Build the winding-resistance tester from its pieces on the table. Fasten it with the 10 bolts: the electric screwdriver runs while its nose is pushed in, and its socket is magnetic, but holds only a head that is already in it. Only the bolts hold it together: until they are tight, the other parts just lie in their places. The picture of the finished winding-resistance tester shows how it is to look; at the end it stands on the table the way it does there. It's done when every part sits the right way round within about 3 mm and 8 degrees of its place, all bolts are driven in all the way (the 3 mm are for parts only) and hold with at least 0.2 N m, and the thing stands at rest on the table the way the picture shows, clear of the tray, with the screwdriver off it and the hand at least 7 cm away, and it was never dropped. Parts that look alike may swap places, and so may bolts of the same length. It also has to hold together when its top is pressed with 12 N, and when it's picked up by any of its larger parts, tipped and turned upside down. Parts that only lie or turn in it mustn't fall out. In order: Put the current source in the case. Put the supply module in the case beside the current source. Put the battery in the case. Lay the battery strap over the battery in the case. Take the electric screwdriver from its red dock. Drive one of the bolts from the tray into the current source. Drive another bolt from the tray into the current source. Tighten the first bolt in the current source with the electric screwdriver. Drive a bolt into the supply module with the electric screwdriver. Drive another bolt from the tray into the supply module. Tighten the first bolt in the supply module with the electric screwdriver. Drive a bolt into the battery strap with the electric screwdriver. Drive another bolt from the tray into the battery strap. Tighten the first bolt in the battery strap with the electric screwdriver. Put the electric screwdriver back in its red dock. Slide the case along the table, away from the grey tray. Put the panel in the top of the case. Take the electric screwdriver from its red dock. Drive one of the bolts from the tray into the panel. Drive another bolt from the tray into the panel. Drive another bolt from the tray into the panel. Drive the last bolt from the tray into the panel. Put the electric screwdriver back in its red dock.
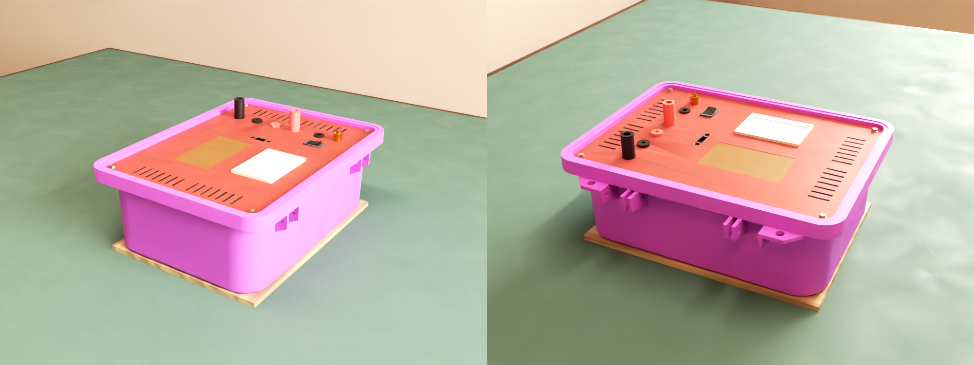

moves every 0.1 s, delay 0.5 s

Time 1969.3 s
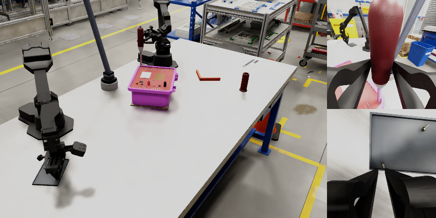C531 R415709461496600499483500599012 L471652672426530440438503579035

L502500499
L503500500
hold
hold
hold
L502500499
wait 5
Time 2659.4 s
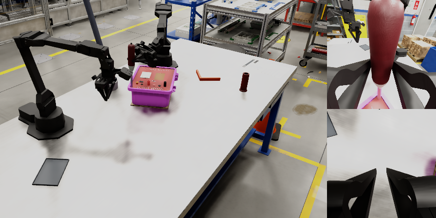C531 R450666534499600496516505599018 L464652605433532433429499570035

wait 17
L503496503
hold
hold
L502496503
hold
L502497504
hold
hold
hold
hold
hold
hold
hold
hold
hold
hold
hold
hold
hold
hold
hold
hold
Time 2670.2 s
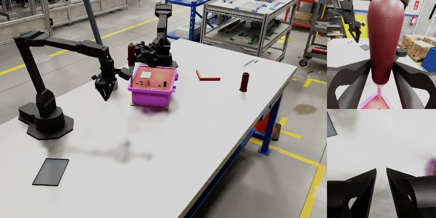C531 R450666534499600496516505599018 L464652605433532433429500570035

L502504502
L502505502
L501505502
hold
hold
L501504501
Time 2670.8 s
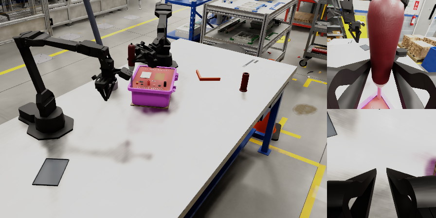C531 R450666534499600496516505599018 L464652605433531433429500570035

hold
hold
hold
hold
hold
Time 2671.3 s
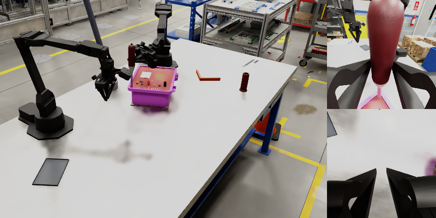C531 R450666534499600496516505599018 L464653605433531432429500570035

hold
hold
hold
hold
hold
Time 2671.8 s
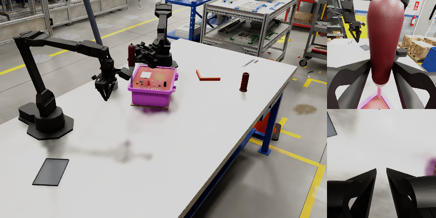C531 R450666534499600496516505599018 L464653605433531432429500570035

hold
hold
hold
hold
hold
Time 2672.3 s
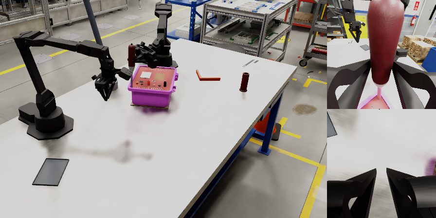C531 R450666534499600496516505599018 L464653605433531432429500570035

hold
hold
hold
hold
hold
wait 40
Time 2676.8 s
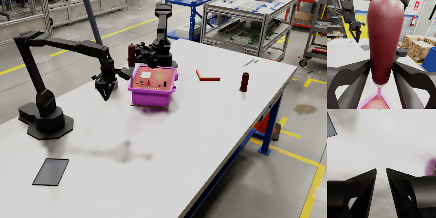C531 R450666534499600496516505599018 L464653605433531432429500570035

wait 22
R499496498 L501491502498500500500
R494497494 L500473502494500501500
R487500489 L500463502493500502500
R479503483 L500460502492500502500
R471507477 L500456502
R464511473 L500451503
R461513472500501498500 L503445502492499502500
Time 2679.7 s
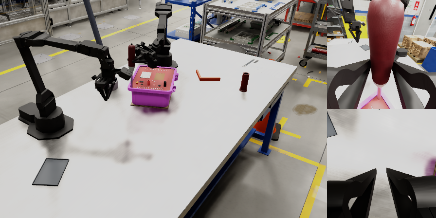C531 R450666534499600496516505599018 L464653605433531432429500570035

R462512474500501499500 L509441502492498502500
R468510480 L518443500492496501500
R476506485 L529446498493494500500
R485503491 L540455498494491500500
R492500495 L548465499495490500500
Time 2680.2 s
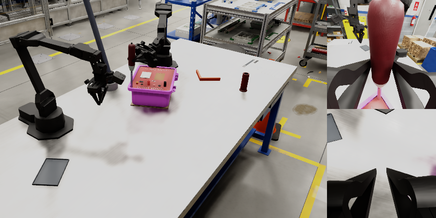C531 R442670528499600496515505599018 L464651605433531432429500570035

L551468500495490499500
L553466498494489499500
L551470496494489499500
L550478493495489499500
L549481491496489500500
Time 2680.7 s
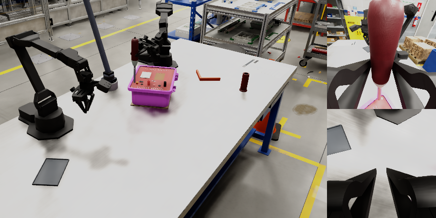C531 R430674521498600496516504599018 L470644604436531430426499567035

L548482490497490500500
L548484490497490500500
L547484491496490499500
L540487494496491499500
L532493497497493500500
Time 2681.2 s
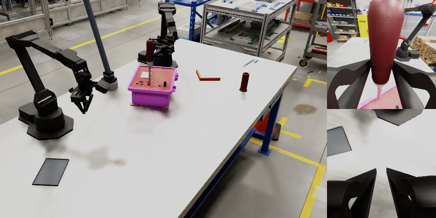C531 R429675520498600496516504599018 L489644601447533422417501556035

L521496498
L511496499
L505495500498498501500
L502491500498499501500
L501488500
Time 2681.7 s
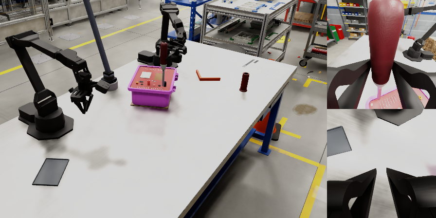C531 R429675520498600496516504599018 L507646598457535416411501546035

hold
hold
hold
hold
hold
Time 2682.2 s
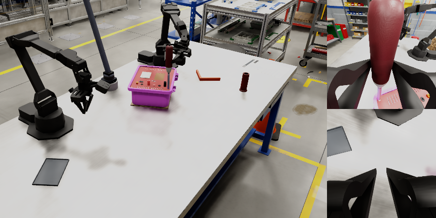C531 R429675520498600496516504599018 L512649597460535415409501542035

hold
hold
hold
hold
hold
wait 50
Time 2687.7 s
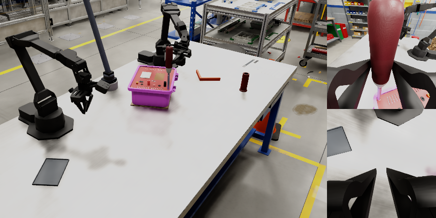C531 R429675520498600496516504599018 L512650597460536415409500542035

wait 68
L499483500
L497483500
L495483500
hold
hold
hold
hold
hold
hold
hold
hold
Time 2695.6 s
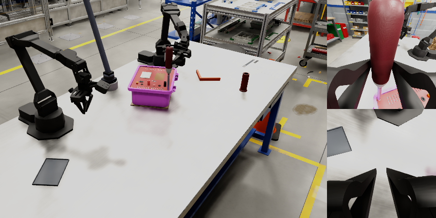C531 R428675520498600496516504599018 L512650597461536415409500542035

hold
L498482502
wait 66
L498481501
L498483501
L498484501
L498485502
L499485502
L500484502
L501483503
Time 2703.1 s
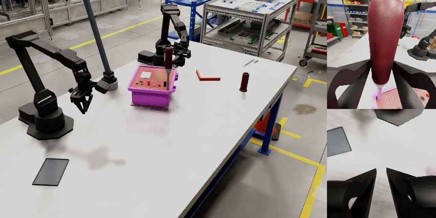C531 R428675520498600496516504599018 L511651597461536415409500542035

hold
L502483504
hold
L502483504
hold
hold
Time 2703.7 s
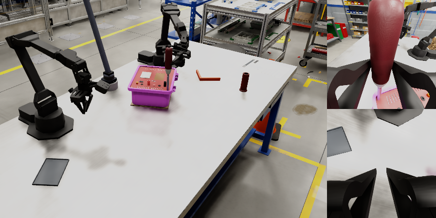C531 R428675520498600496516504599018 L511651597460536415409500542035

hold
hold
hold
hold
hold
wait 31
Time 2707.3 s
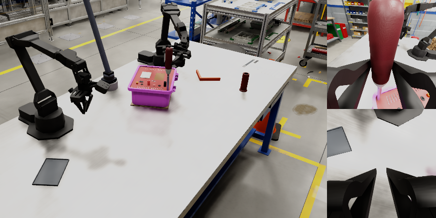C531 R428675520498600496516504599018 L511652597460535415409500543035

hold
hold
hold
hold
hold
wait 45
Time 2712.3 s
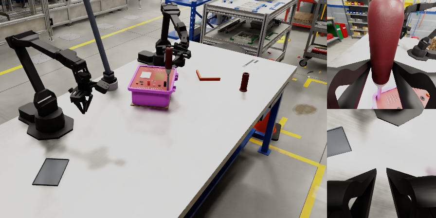C531 R428675520498600496516504599018 L511652598460535415409500543035

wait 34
L501484503
L501486502
L501487502
L501488502
hold
hold
hold
hold
hold
hold
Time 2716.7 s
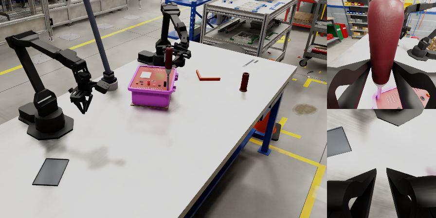C531 R428675520498600496516504599018 L511652598460535415410500543035

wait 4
L501489502
L501490503
L502491503
L502492503
L502493504
L502494504
L503494504
L503495504
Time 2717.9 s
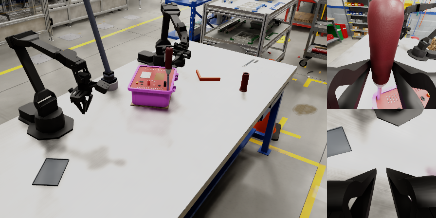C531 R428675520498600496516504599018 L511652598460534415410500543035

L504496504
L504497504
hold
L503496503
hold
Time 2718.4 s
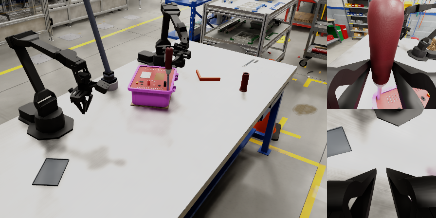C531 R428675520498600496516504599018 L511652598460534415410500543035

hold
hold
hold
hold
hold
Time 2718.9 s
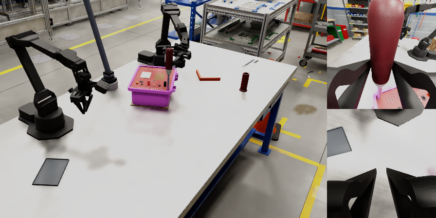C531 R428675520498600496516504599018 L512653598460533415409500542035

hold
hold
hold
hold
hold
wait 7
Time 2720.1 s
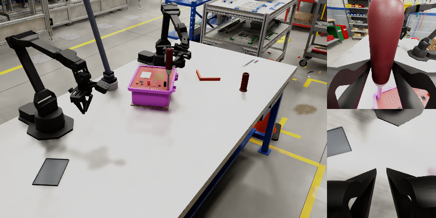C531 R428675520498600496516504599018 L512653598460533415409500542035

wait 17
L502496503
L502498503
L502499503
L502500503
hold
hold
hold
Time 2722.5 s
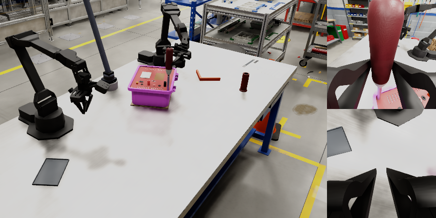C531 R428675520498600496516504599018 L512653598460533415409500542035

hold
hold
hold
hold
hold
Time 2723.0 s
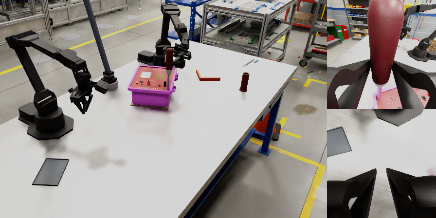C531 R428675520498600496516504599018 L512653599460533414409500542035

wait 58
L501486502497500499500
L501469502494500499500
L500461502493500499500
L500460502492500499500
L501456502
L502451503492499500500
L507446504492498500500
L514440506491497500500
L526442509492495499500
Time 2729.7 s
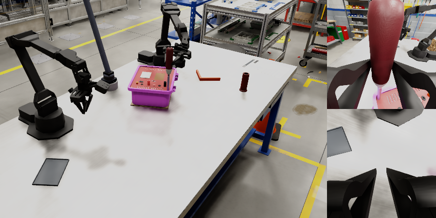C531 R428675520498600496516504599018 L512652599460532414409500542035

L540449513493492499500
L553458518494490499500
L562466524495488499500
L566470527496488499500
L567472530496488499500
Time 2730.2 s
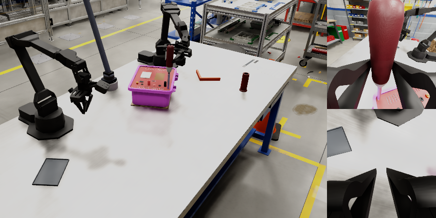C531 R428675520498600496516504599018 L513648599461532414409500542035

L565473531496488499500
L563473531496488499500
L562473530496488499500
L562475529496488499500
L562474529495488498500
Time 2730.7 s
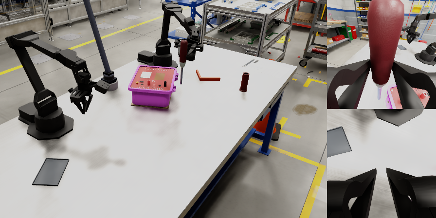C531 R428675520498600496516504599018 L532644603471533410405499531035

L562473530495488498500
L561475532496488498500
L561478535496489498500
L560479537496489497500
L559480537496489497500
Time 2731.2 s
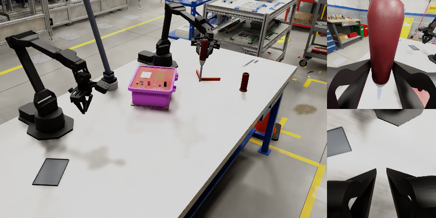C531 R428675520498600496516504599018 L558645613485534407401498515035

L559479537496488497500
L558478537496489496500
L558478538496489496500
L558478540496489496500
L558478542497489496500
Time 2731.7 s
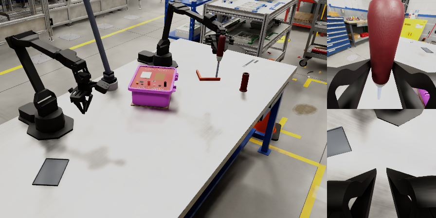C531 R428675520498600496516504599018 L581643625499534406400498501035

L556477543497489496500
L552478543496490496500
L546479542496491495500
L537485536496493496500
L527491528497495497500
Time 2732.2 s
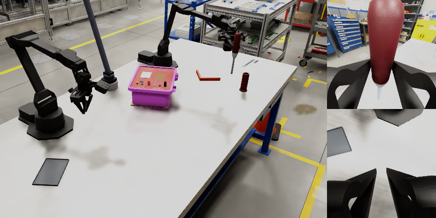C531 R428675520498600496516504599018 L604643639513534407401499486035

L517494517
L508493508497498497500
L503488502
hold
L500486500
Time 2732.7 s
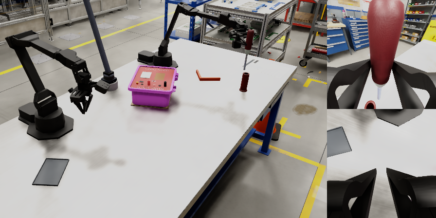C531 R428675520498600496516504599018 L624643654525533409404500473035

hold
hold
hold
hold
hold
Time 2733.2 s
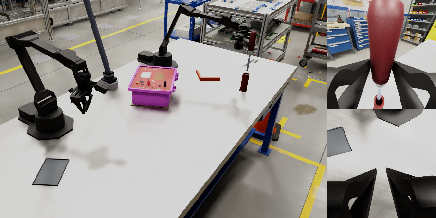C531 R428675520498600496516504599018 L629647658528533410404500471035

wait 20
L498485500
L497488500
L497496500498500497500
L497504500
L497511500498500498500
L497518500498500499500
L498524499
L499526499498500499500
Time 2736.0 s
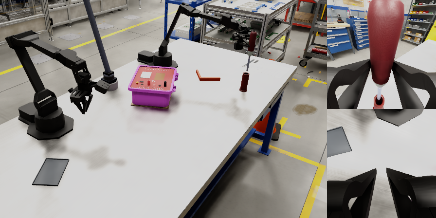C531 R428675520498600496516504599018 L629648658528533410404500471035

L500526499498500499500
L500523499
L500516500
L500510500
L500502500
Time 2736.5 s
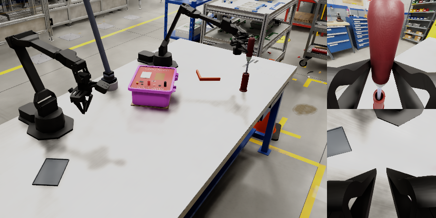C531 R428675520498600496516504599018 L628657659527534410404501472035

L501497499
hold
hold
L501487499498500498500
hold
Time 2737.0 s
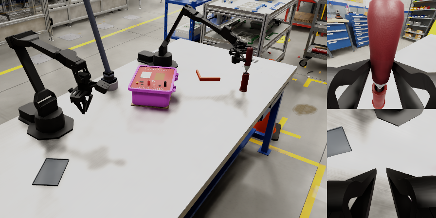C531 R428675520498600496516504599018 L627671659526535410404500472035

hold
hold
hold
hold
hold
L501488499
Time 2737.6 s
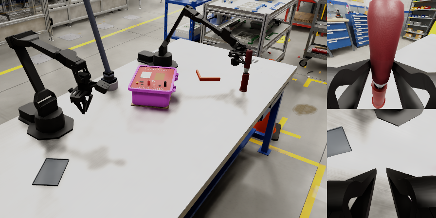C531 R428675520498600496516504599018 L627674659526535410404500472035

L502491499
L502494499
L502495499
L502495499
L502494499
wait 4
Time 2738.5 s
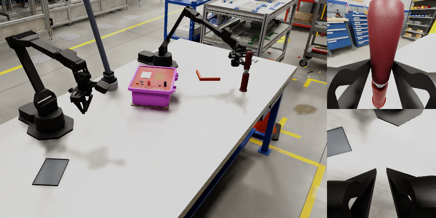C531 R428675520498600496516504599018 L627676659526535410404500472035

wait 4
L501490500498500498514
L501487499498500498510
L502484499
L502483498
L502483498498500498516
L502482498
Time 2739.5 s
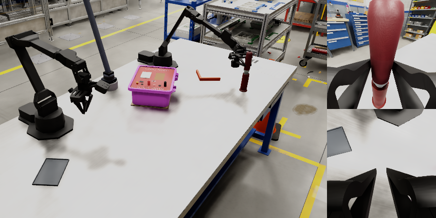C531 R428675520498600496516504599018 L627677659526534410404500472035

L502482498498500497500
hold
hold
hold
hold
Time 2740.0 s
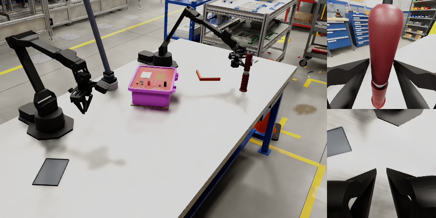C531 R428675520498600496516504599018 L627677659526535410404499472048

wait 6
L501481500
L499479505499500496500
L497477511
L494475521
L492473530
L491473535
L491473534
L492475527
L493477519
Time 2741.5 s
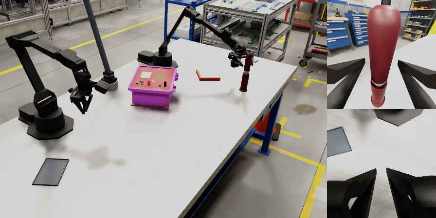C531 R428675520498600496516504599018 L627676660525535410404499473061

L495480511
hold
hold
hold
hold
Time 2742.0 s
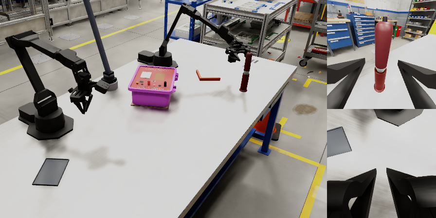C531 R428675520498600496516504599018 L624673671526535410404499472061

hold
hold
hold
hold
hold
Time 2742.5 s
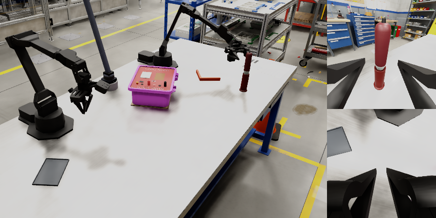C531 R428675520498600496516504599018 L623673673526535410404499472061

hold
hold
hold
hold
hold
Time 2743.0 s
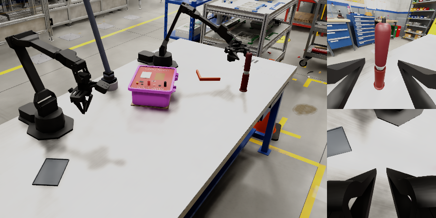C531 R428675520498600496516504599018 L623673673526535410404499472061

done
